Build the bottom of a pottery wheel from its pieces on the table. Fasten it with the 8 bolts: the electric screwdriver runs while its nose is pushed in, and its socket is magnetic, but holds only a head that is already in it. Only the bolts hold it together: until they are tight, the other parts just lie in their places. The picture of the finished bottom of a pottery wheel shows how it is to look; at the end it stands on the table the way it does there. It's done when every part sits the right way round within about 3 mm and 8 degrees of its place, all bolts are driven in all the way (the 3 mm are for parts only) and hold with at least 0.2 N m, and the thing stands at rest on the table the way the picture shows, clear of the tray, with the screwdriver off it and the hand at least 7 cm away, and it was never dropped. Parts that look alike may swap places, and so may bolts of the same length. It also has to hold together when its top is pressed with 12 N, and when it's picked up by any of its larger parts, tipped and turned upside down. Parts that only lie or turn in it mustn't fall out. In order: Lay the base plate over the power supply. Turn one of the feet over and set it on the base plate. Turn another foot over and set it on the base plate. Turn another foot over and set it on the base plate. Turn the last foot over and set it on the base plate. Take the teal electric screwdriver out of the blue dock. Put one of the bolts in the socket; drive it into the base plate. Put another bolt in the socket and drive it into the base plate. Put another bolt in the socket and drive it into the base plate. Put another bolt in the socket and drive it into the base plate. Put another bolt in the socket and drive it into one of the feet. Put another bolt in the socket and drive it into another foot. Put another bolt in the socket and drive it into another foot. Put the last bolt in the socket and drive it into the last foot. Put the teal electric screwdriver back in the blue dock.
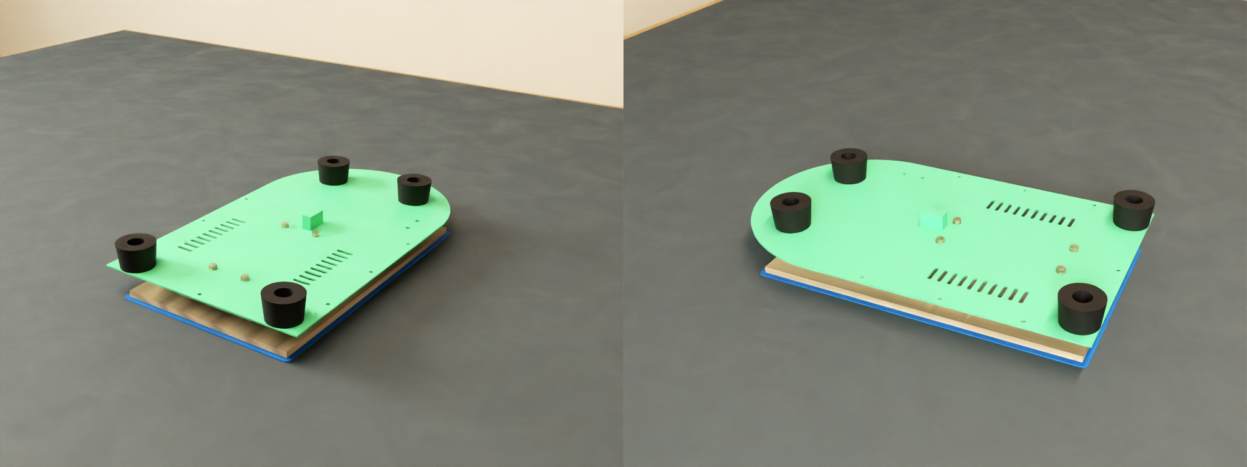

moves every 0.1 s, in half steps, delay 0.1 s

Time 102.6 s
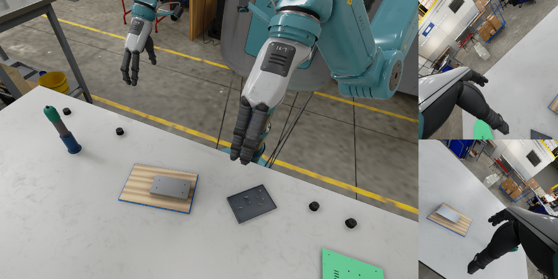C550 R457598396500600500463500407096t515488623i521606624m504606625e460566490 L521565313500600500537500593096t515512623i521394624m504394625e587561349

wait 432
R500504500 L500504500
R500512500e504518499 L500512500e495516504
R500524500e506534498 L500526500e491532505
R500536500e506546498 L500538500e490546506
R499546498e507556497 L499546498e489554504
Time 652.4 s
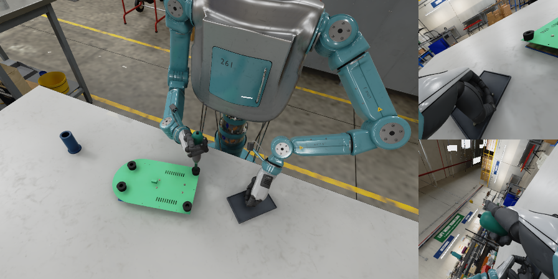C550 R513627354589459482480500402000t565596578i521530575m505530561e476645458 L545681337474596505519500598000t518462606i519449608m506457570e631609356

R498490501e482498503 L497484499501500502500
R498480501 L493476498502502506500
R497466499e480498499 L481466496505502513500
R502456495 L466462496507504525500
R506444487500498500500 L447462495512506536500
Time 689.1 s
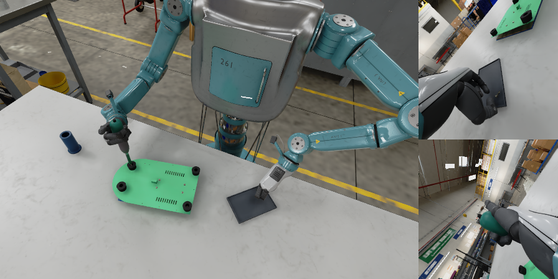C550 R454620354584458465463501407000t565596578i521530575m505530561e450638460 L560678341500600499566501575004t517467607i518439608m506457574e630583343

hold
hold
hold
hold
hold
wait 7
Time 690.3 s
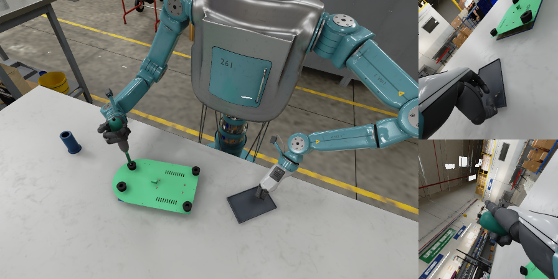C550 R454620354584458465462501407000t565596578i521530575m505530561e450638460 L560678341500600499566501575004t517467607i518439608m506457574e630583343

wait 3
R500500500
R500504500
R500508500
R500510500
R502508499
R503506501
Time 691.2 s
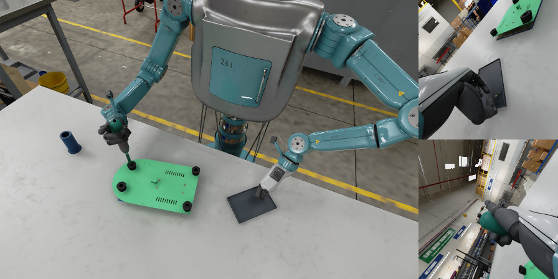C550 R454622354584458465462501407000t565596578i521530575m505530561e451638459 L560678341500600499566501575004t517467607i518439608m506457574e630583343

R501506502
hold
R500502500
hold
hold
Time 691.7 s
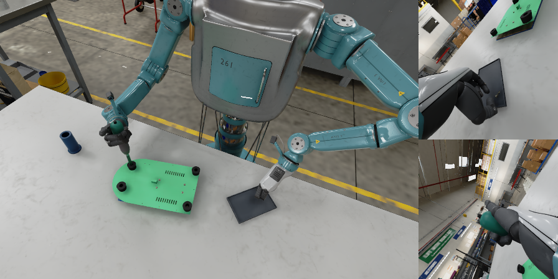C550 R454623355584459465462501407000t565596578i521530575m505530561e451638459 L560678341500600499566501575004t517467607i518439608m506457574e630583343

R500502500
R500504500
R500506500
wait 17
R499502498
R497498499
R498492501
R498488501
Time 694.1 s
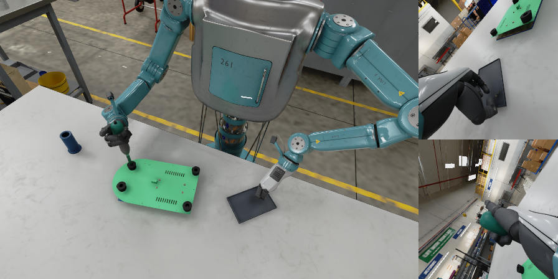C550 R454623354584459465462502407000t565596578i521530575m505530561e451638459 L560678341500600499566501575004t517467607i518439608m506457574e630583343

R500486500
R500486500
R500486500
R502490499
R502494499
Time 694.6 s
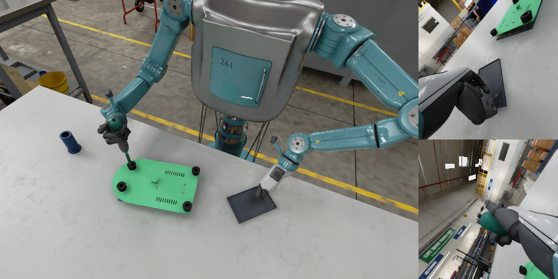C550 R454620354584459465462501407000t565596578i521530575m505530561e450638460 L560678341500600499566501575004t517467607i518439608m506457574e630583343

hold
hold
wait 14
R501502502
R503506503
R503510503
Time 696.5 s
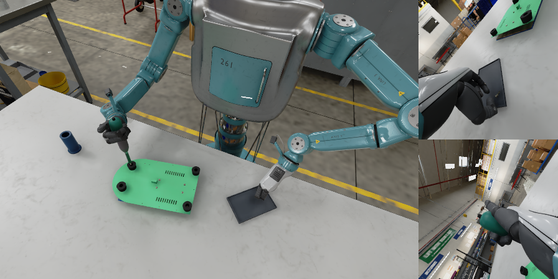C550 R454620355584458465462501407000t565596578i521530575m505530561e451638460 L560678341500600499566501575004t517467607i518439608m506457574e630583343

R501510502
R500510500
R500508500
R502504499
R500502500
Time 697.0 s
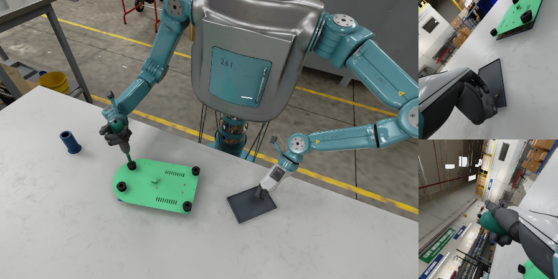C550 R455623355584458465462501407000t565596578i521530575m505530561e452638459 L560678341500600499566501575004t517467607i518439608m506457574e630583343

R500502500
R500502500
R500502500
R500504500
hold
R500506500
R500506500
hold
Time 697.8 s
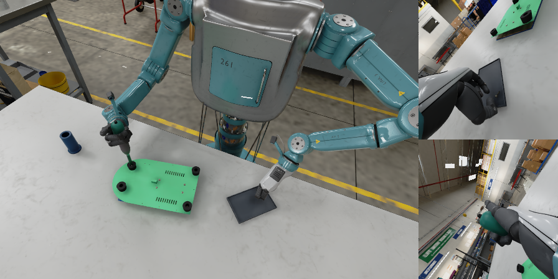C550 R455623355584459465463501407000t565596578i521530575m505530561e452638459 L560678341500600499566501575004t517467607i518439608m506457574e630583343

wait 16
R500500500
R500496500
R498492501
R498486501
R500484500
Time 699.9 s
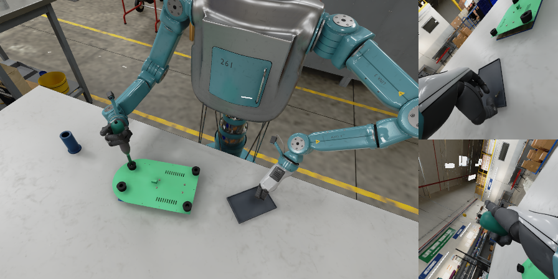C550 R454622355584459465462501407000t565596578i521530575m505530561e451638460 L559678341500600499566501575004t517467607i518439608m506457574e630583343

R502486499
R502486499
hold
R500496500
hold
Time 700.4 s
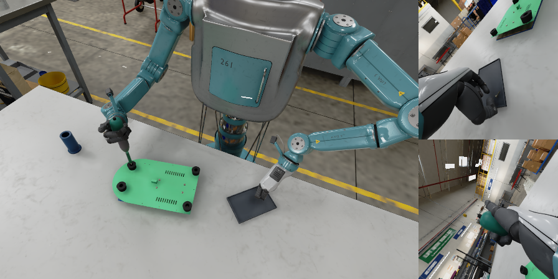C550 R455620355584458465462501407000t565596578i521530575m505530561e451638460 L560678341500600499566501575004t517467607i518439608m506457574e630583343

hold
hold
hold
hold
hold
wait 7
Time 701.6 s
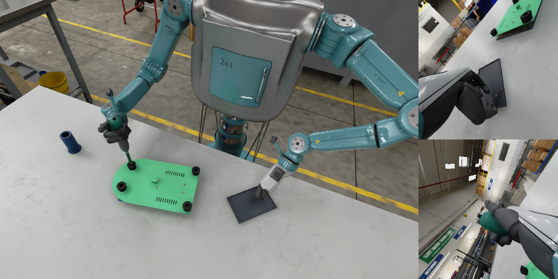C550 R455620355584458465462501407000t565596578i521530575m505530561e451638460 L560678341500600499566501575004t517467607i518439608m506457574e630583343

hold
R500502500
R501506497
R501508497
R501510497e496498500
R500510500
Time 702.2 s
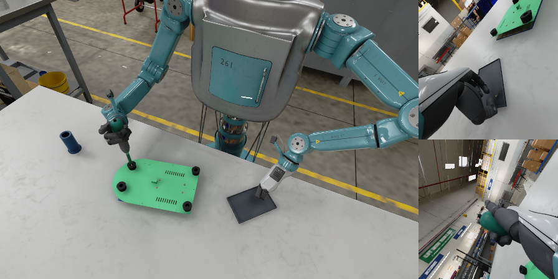C550 R455622354584458465462501407000t565596578i521530575m505530561e451638459 L560678341500600499566501575004t517467607i518439608m506457574e630583343

R500508500
hold
R502502499
hold
R500502500
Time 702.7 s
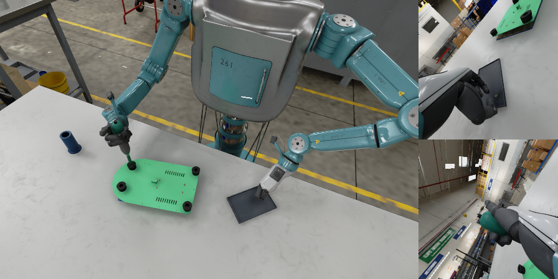C550 R455623354584458465462501407000t565596578i521530575m505530561e451638459 L560678341500600499566501575004t517467607i518439608m506457574e630583343

R500502500
R500502500
hold
R500504500
hold
R498504501
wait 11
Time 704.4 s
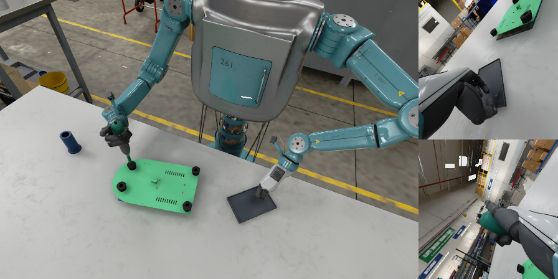C550 R455623354584459465462501407000t565596578i521530575m505530561e451638459 L560678341500600499566501575004t517467607i518439608m506457574e630583343

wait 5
R500502500
R500498500
R500494500
R500490500
R500486500
R500486500
R500486500
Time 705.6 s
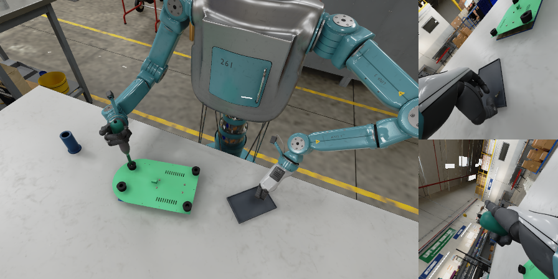C550 R455621354584459465462501407000t565596578i521530575m505530561e451638460 L560678341500600499566501575004t517467607i518439608m506457574e630583343

R500486500
R500490500
hold
hold
hold
hold
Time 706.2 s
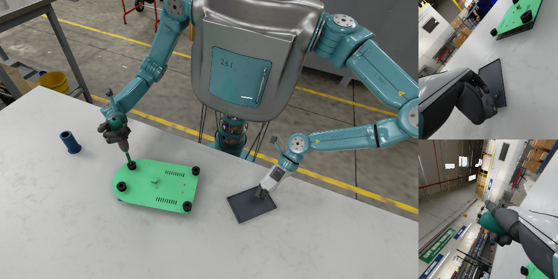C550 R455619354584458465462501407000t565596578i521530575m505530561e450638460 L560678341500600499566501575004t517467607i518439608m506457574e630583343

hold
hold
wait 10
R501502502
R501506502
R499510503
